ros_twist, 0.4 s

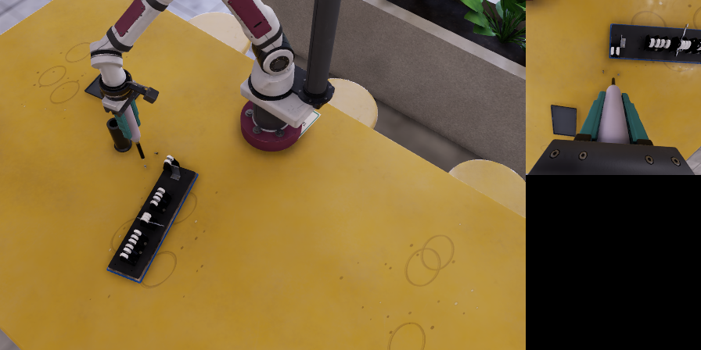R 303 -195 911, 0 -2 -100, 97 26 0, 29. Camera 673 495 1875, -41 -32 -85, -62 79 0

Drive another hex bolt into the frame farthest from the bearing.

twist: {linear: {x: -0.010, y: 0.029, z: -0.020}, angular: {x: 0.00, y: 0.00, z: 0.00}}
gripper: {position: 0.000}
